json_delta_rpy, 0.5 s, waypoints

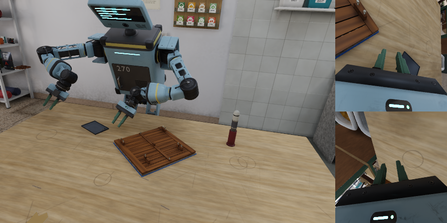R 492 -352 136, 46 -45 -77, -24 77 -59, 28. L 454 55 71, 63 -36 -69, -6 -91 42, 28. Base. Camera 1441 574 646, -89 -20 -41, -24 97 4

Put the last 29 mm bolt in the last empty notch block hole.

{"right": {"position": {"x": -0.1, "y": -0.1, "z": -0.6}}, "left": {"position": {"x": -35.8, "y": -89.4, "z": -6.1}, "rotation": {"roll": 23.5, "pitch": -12.2, "yaw": -25.0}}, "base": {"forward": 0.0, "left": 0.2, "turn_left": 0.0}}
